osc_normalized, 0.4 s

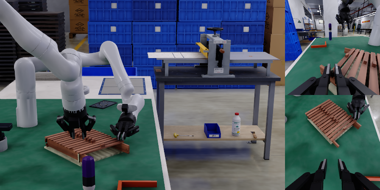R 389 -288 171, 0 50 -86, 100 0 0, 28. L 533 -22 66, -17 -97 -18, -99 17 -1, 10. Camera 585 -1731 669, 2 97 -24, 100 -2 0

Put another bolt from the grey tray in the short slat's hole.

[0.000, 0.000, 0.000, 0.000, 0.000, 0.000, 0.34, 0.046, 0.216, 0.118, 0.075, -0.010, 0.014, 0.76]
